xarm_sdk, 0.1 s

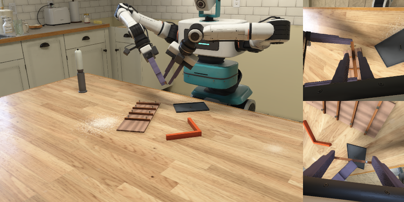R 445 -12 880, 0 56 -83, -75 -55 -37, 107. L 431 6 890, 0 -56 -83, -31 79 -53, 24. Base. Camera 1455 799 1275, -71 -62 -35, -65 76 -3
right.set_servo_cartesian([444.8, -11.9, 879.6, -155.8, 25.0, -43.2])
right.set_gripper_position(707)
left.set_servo_cartesian([430.8, 6.5, 890.0, -147.1, -10.0, -164.9])
left.set_gripper_position(161)
base.move(0.0, 0.0, 0.0)

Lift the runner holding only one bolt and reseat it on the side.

right.set_servo_cartesian([446.6, -11.5, 879.2, -155.5, 24.5, -42.6])
right.set_gripper_position(667)
left.set_servo_cartesian([430.9, 16.1, 902.3, -147.1, -10.0, -164.8])
base.move(-0.3, 0.0, 0.0)
